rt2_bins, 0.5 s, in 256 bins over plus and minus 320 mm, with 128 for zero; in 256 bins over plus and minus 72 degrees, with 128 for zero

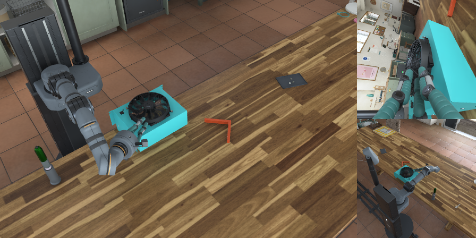R 548 184 181, -53 81 -25, 79 37 -50, 15. Base. Camera 1437 -230 1205, -57 39 -72, 59 80 -4

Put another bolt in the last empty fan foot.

0 135 133 136 79 103 131 225 128 128 128
